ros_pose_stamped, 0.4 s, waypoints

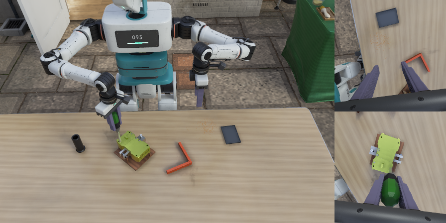R 501 -95 222, -1 -1 -100, 84 -54 0, 32. L 399 279 274, 0 0 -100, 100 3 0, 60. Base. Camera 1278 155 1173, -67 -2 -75, 1 100 -3
right_pose: {position: {x: 0.5014, y: -0.0945, z: 0.2222}, orientation: {x: 0.876, y: 0.481, z: -0.005, w: 0.001}}
right_gripper: {position: 0.0322}
left_pose: {position: {x: 0.3991, y: 0.2789, z: 0.2739}, orientation: {x: -0.695, y: -0.719, z: 0.000, w: 0.000}}
left_gripper: {position: 0.0603}
base: {forward: 0.0000, left: 0.0000, turn_left: 0.000}

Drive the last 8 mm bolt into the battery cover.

right_pose: {position: {x: 0.5001, y: -0.0960, z: 0.2179}, orientation: {x: 0.876, y: 0.482, z: -0.004, w: 0.003}}
right_gripper: {position: 0.0002}
left_pose: {position: {x: 0.3989, y: 0.2789, z: 0.2740}, orientation: {x: -0.694, y: -0.720, z: 0.005, w: -0.004}}
base: {forward: 0.0001, left: 0.0001, turn_left: 0.000}
